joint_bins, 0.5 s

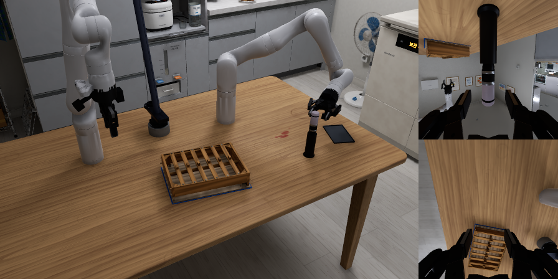R joints 69 8 75 99 -9 79 -82, 401 -301 331, 0 1 -100, -100 0 0, 56. L joints -59 62 8 87 -60 102 -24, 458 544 165, 50 -85 -17, 86 50 0, 60. Camera 1466 -515 955, -74 39 -55, 48 88 -1

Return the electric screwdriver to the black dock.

128 128 128 128 128 128 128 168 120 104 117 128 132 135 104 179
